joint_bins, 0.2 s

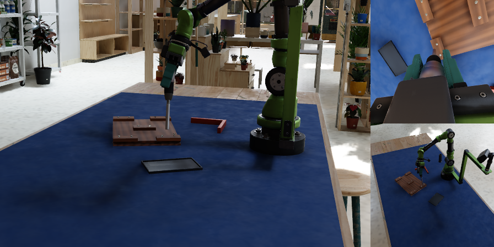R joints 8 -1 1 122 10 57 -45, 354 28 186, 24 29 -92, 16 -95 -26, 37. Camera -34 1545 434, 20 -95 -23, -98 -21 2

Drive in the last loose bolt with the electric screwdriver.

116 113 146 137 91 116 182 0
